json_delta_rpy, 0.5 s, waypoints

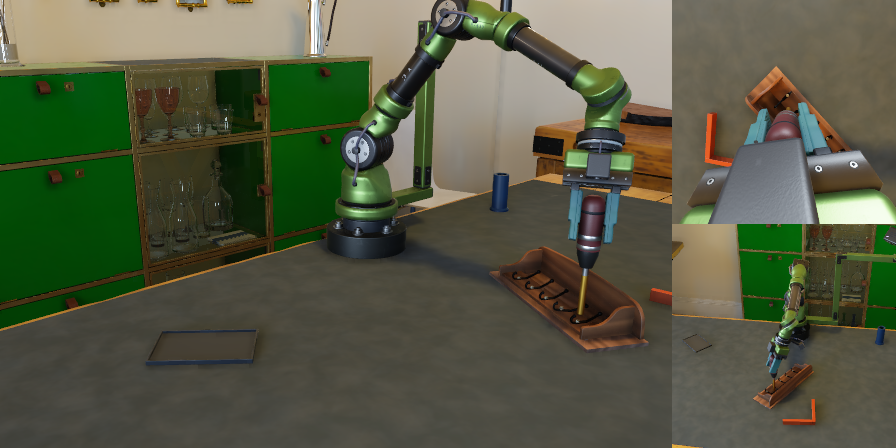R 503 -32 151, 16 -33 -93, -89 -45 0, 37. Camera 920 -933 443, -71 65 -29, 68 74 0

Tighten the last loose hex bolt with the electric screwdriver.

{"arm": {"position": {"x": -5.5, "y": 11.1, "z": 0.8}, "grip": 0.00}}
